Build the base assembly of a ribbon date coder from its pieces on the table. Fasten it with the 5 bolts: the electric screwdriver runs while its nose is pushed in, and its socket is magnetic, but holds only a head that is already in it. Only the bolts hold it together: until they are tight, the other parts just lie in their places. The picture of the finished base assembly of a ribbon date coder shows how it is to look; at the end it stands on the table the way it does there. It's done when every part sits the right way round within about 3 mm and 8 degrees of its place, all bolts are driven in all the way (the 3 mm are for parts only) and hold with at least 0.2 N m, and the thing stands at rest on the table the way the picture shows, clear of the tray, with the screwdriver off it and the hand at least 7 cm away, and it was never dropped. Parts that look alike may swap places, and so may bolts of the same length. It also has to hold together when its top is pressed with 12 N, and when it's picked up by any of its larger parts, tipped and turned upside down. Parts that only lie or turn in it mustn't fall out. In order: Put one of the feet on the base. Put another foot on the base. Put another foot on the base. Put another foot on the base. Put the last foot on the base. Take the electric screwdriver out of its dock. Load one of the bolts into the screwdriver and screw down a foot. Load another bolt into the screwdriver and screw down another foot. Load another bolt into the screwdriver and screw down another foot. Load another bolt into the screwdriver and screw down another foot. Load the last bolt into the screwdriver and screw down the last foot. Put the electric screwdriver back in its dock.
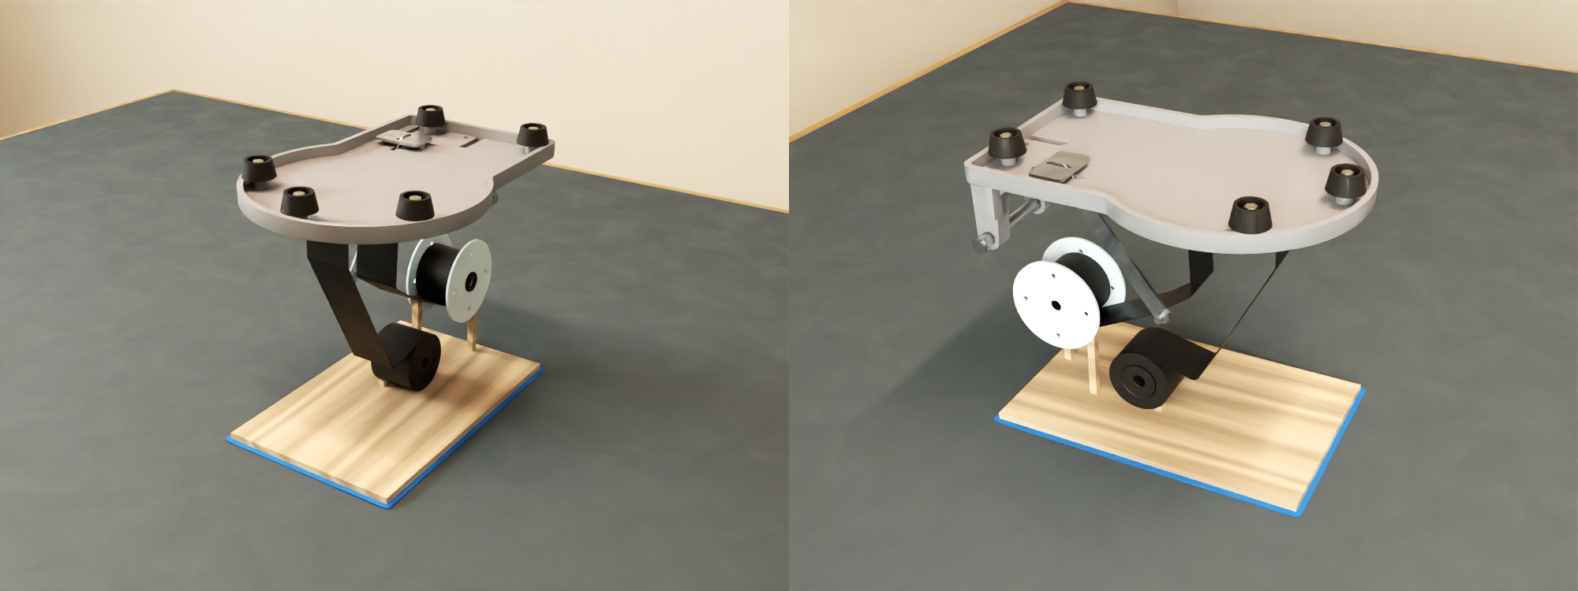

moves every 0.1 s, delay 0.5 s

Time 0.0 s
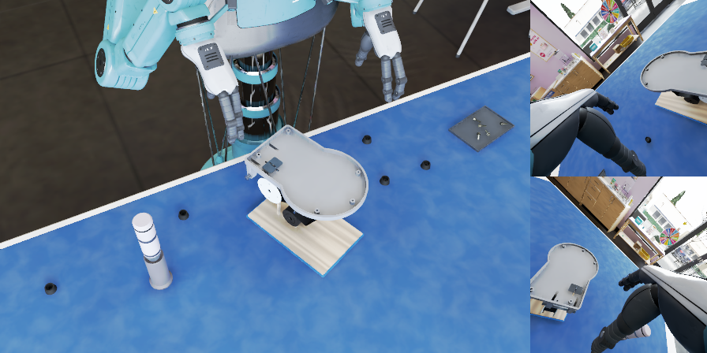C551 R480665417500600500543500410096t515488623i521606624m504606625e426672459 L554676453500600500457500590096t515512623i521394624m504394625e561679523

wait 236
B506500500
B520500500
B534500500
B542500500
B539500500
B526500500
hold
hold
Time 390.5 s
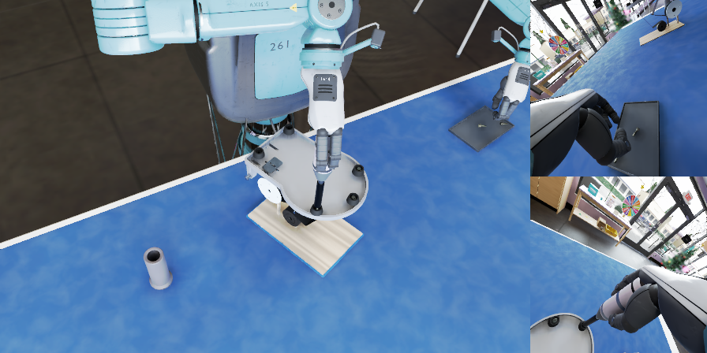C551 R523658387503600495492496400027t508528623i524568625m506571625e450609407 L643733486482598505523500597004t517467606i518439608m507457574e622672565

hold
hold
hold
hold
hold
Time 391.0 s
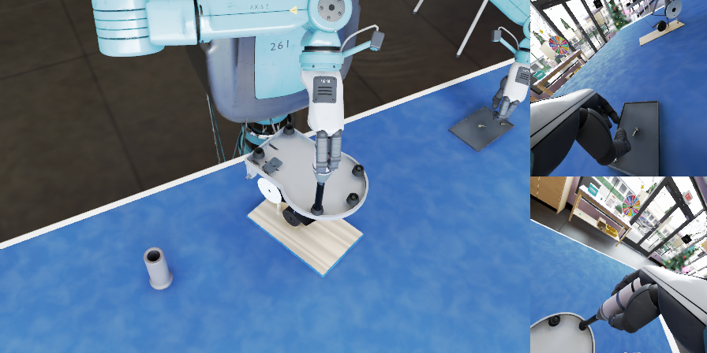C551 R523659387503600495492496400027t508528623i524568625m506570625e450610407 L643733486482598505523500597004t517467606i518439608m507457574e622672565

R500500501
R500502501
R500505501
R500507500
R500508500
R500507500
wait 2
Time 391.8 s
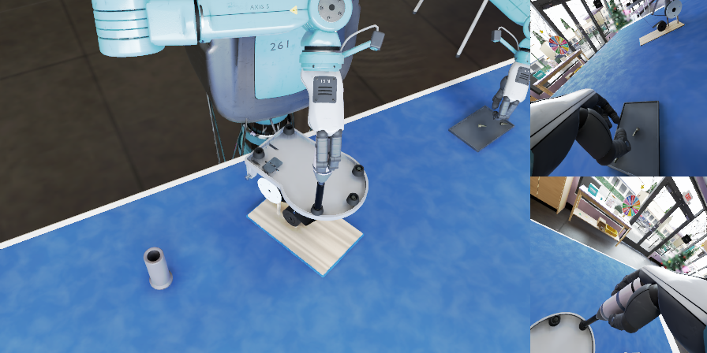C551 R523659388503600495492495400027t507528623i524568625m506570625e450610407 L643733486482598505523500597004t517467606i518439608m507457574e622672565

hold
hold
hold
hold
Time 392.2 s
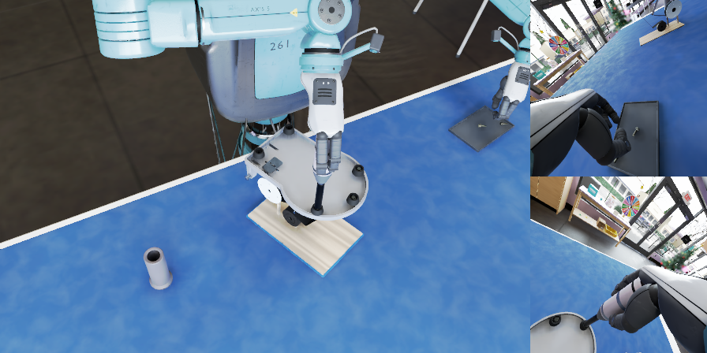C551 R523660388503600495492495400027t507528623i524568625m506570625e450610407 L643733486482598505523500597004t517467606i518439608m507457574e622672565

R499505499
hold
Rt505517496
R500505500
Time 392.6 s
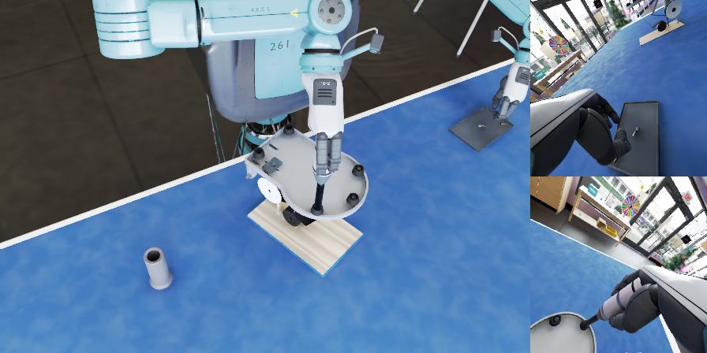C551 R523660388503600495492495400027t507528623i524568625m506571625e450610407 L643733486482598505523500597004t517467606i518439608m507457574e622672565

hold
hold
hold
Rt504518495
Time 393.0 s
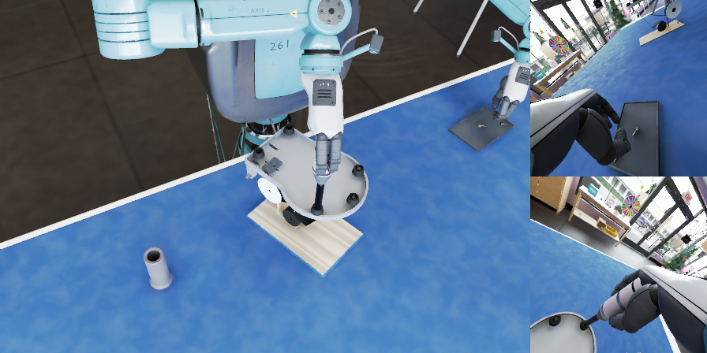C551 R523660387503600495492495400027t507528623i524568625m506570625e450611407 L643733486482598505523500597004t517467606i518439608m507457574e622672565

R500506500t505521494i499492498m500488496
R500510500t505522493i499491498
R500512500
R500514500
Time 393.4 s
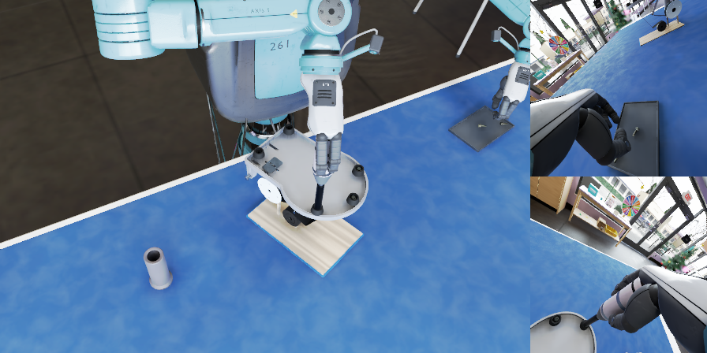C551 R523661388503600495492495400027t507528623i524568625m506570625e450611407 L643733486482598505523500597004t517467606i518439608m507457574e622672565

R500515500t510522494i498491498m499489497
hold
R500515499
R500515499
